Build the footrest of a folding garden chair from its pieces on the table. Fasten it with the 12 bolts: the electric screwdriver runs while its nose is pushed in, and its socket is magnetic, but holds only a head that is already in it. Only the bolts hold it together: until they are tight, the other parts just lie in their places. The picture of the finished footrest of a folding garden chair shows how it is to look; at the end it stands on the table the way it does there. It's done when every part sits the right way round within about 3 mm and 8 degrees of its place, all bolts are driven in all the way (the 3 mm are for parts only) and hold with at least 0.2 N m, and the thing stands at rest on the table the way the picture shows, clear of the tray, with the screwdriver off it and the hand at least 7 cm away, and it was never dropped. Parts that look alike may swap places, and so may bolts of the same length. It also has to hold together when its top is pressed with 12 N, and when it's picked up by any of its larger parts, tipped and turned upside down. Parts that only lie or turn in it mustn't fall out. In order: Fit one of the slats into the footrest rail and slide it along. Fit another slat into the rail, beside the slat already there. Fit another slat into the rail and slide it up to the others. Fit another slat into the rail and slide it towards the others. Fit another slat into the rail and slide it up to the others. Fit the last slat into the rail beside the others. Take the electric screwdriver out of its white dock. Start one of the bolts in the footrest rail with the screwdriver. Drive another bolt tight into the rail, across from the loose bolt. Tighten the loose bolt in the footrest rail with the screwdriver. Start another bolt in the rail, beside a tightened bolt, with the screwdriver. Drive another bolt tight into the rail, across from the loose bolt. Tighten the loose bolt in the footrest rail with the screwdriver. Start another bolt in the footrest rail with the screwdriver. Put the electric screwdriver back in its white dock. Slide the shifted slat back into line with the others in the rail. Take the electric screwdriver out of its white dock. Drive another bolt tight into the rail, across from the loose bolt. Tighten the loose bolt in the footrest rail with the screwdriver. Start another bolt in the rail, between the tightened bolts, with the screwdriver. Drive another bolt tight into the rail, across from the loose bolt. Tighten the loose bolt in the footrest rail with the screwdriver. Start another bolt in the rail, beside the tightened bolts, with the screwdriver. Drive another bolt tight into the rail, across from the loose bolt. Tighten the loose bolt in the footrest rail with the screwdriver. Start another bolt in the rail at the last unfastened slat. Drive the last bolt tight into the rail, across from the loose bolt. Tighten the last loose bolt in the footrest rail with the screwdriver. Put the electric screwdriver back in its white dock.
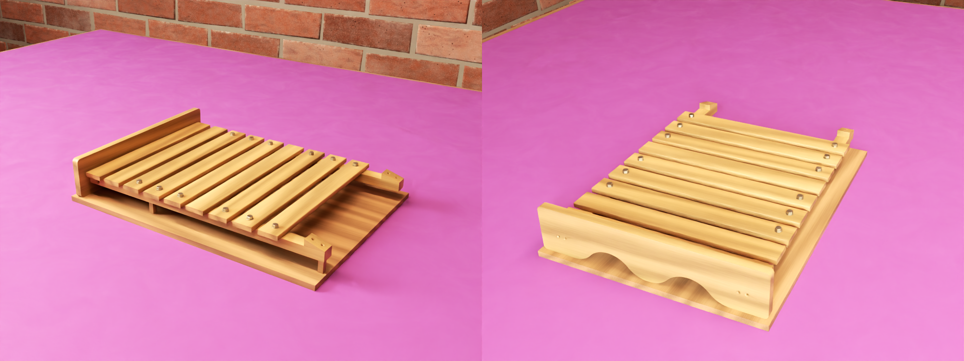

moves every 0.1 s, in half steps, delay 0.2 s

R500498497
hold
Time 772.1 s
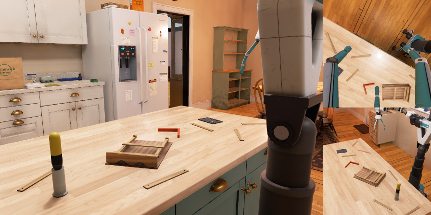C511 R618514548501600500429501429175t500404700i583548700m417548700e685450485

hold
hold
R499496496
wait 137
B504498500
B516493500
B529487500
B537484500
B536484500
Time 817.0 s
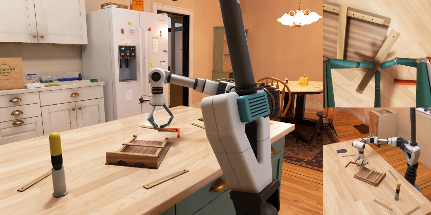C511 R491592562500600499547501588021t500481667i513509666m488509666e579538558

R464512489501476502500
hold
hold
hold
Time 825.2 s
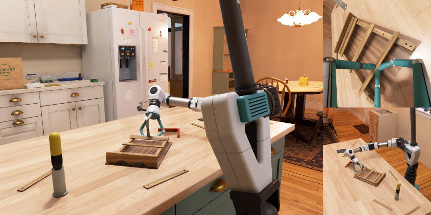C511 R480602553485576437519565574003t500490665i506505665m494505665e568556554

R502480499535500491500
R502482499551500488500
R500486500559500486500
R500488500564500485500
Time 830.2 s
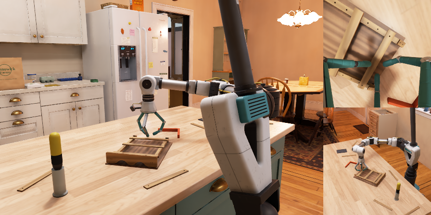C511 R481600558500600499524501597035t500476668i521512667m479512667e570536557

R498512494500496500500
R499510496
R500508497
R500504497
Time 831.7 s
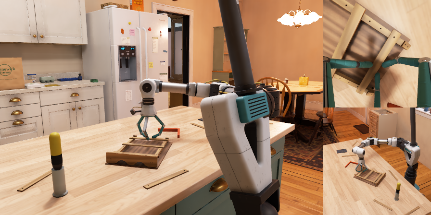C511 R481604557500600499521501598027t500480668i517511668m483511668e570538557

hold
hold
hold
Ri499497499m501497499
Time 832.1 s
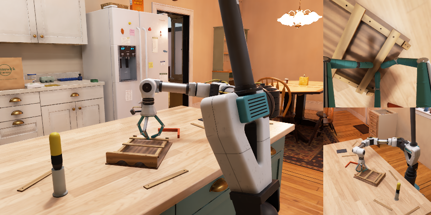C511 R481604557500600499521501598022t500482667i513509666m486510667e570538557

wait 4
Rt500504498
Ri500497499
hold
Rm500497499
R500492497
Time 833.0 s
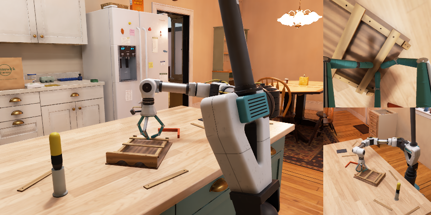C511 R481604557500600499521501598021t500482667i513509666m487509666e570538557

R500484497
R499478490
R498476483
R493482464
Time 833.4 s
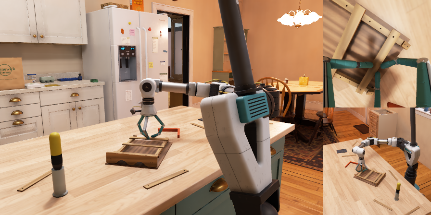C511 R481603557500600499521501598021t500481667i513509666m486509666e570537557

R486490444502502499500
R480496422i500497500
R478498410
R477500406500502500500
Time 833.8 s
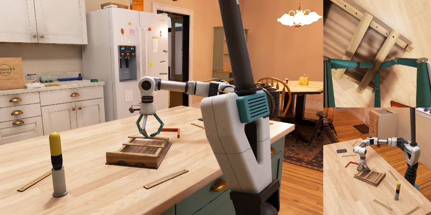C511 R479601550500600499522501598021t500481667i513509666m486509666e567537556

R477500406t500505498
R477500403
R479498405498502501500m499497500
R480498404
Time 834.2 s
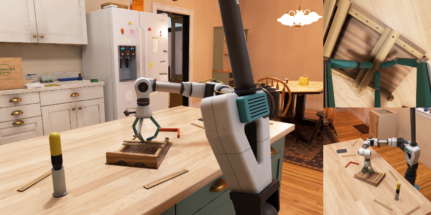C511 R476601534500600499523501597021t500481667i513509667m487509666e561538555

R480498406500502500500i501497499
R481500416499502498500i499498499m502498499
R484502432
R488506455t500504499
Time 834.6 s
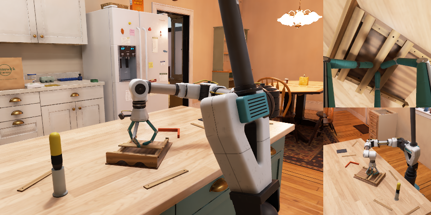C511 R472601519500600499524501597021t500481667i513509666m486509666e553538553

R493508474m501497499
R497510487
R499512493t500504498
R499510496m501498499
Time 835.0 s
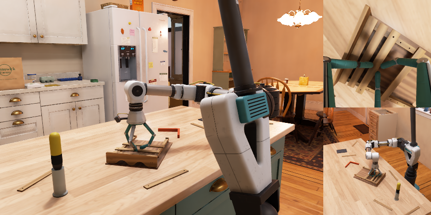C511 R470602513501600499524501597021t500482668i513509666m487509666e550539551

R500506497
hold
hold
Rm501497499
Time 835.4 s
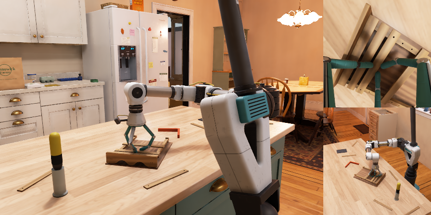C511 R470604513500600498524502597021t500482667i513510666m487510666e550540551

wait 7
Ri499497499
hold
R500500497503502500500t500502499i499498499m501498499
Rt500501500i500499500m500499500
Rt500499500i501500500m499500500
hold
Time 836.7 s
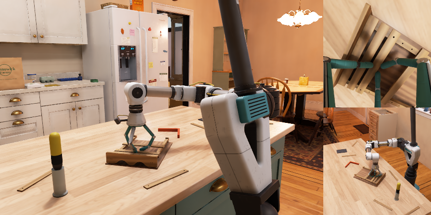C511 R470604513500600499525501597021t500482667i513510666m487510666e550540551

Rm499500500
R500496497
R500494497t500498501i501501500m499501500
R500492497
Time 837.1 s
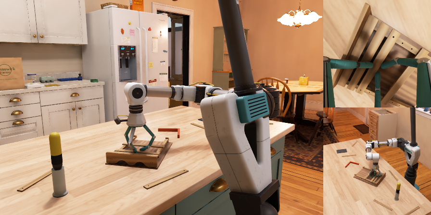C511 R470604513500600499525501597022t500481666i514510666m486510666e550540551

R500488497t500497500i502501500m498501500e503490500
R502482499t500498500i502501500m498501500
R500476500t500498500i504501500m496501500
R500474500i504501501m496501501
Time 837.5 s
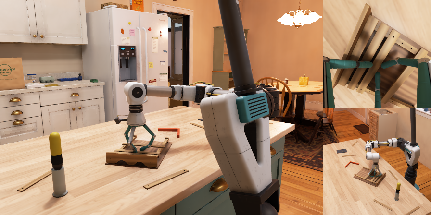C511 R470603513500600499525501597027t500478667i515511666m485511667e550538551

R499476498m497500501
hold
R499490496
hold
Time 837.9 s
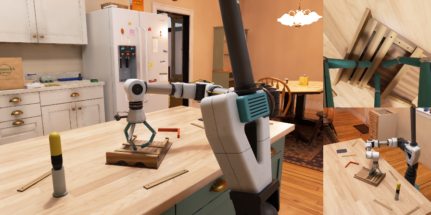C511 R470600513500600499525501597033t500477667i519512667m481512667e550537551

hold
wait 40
R502496499
R502488499
R500478497
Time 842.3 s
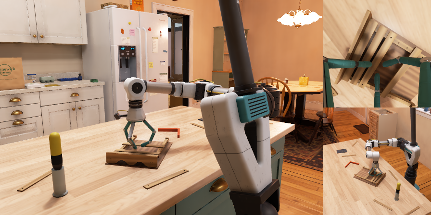C511 R470599513500600499525501597033t500477667i520512667m480512667e549536551

R500470497
R500464497
R500460497
R500460497
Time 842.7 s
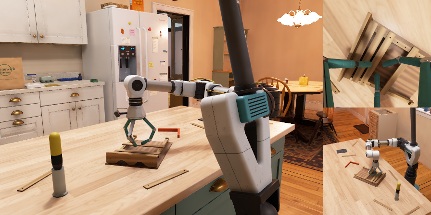C511 R470596513500600499525501597033t500477667i520512667m480512667e549535551

R500472497
hold
R500494497
hold
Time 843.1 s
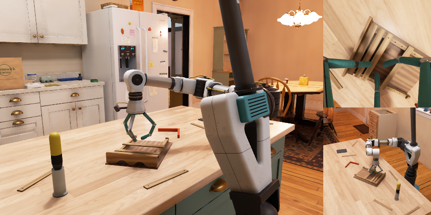C511 R470590513500600499525501597033t500477667i520512667m480512667e549532551

hold
hold
B500499500
B498492500
B495481500
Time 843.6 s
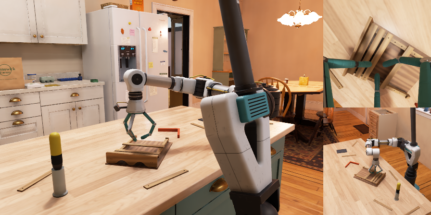C511 R470590513500600499525501597033t500477667i520512667m480512667e549532551

B491469500
B488457500
B486448500
B484443500
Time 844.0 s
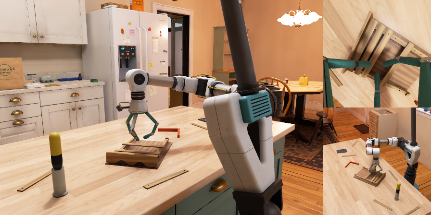C511 R477590516501600500525500597033t500477667i520512667m480512667e562532557

B483441500
B483441500
B483441500
B483443500
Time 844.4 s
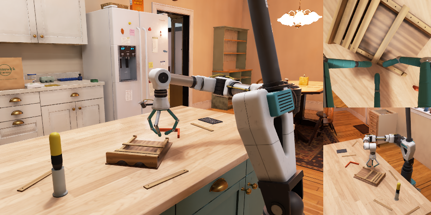C511 R503590532500600499525501597033t500477667i520512667m480512667e583532570

B485446500
B487452500
B490461500
B493474499
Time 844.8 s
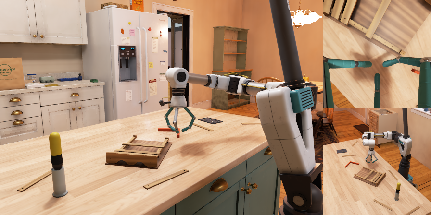C511 R520590541500600500525500597033t500477667i520512667m480512667e599532579

B496487499
hold
hold
hold
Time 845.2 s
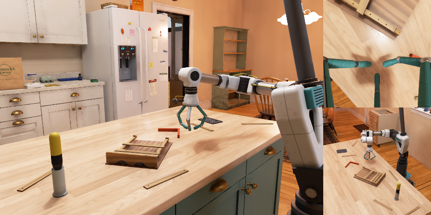C511 R533590549500600499525501597033t500477667i520512667m480512667e608532585

hold
hold
hold
hold
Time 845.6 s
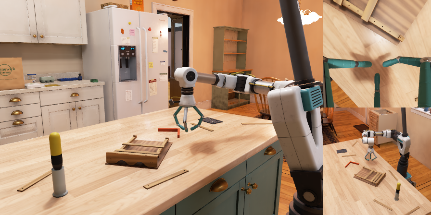C511 R530590545501600500525500597033t500477667i520512667m480512667e610532585

hold
hold
R488498484502498499500
R498498494
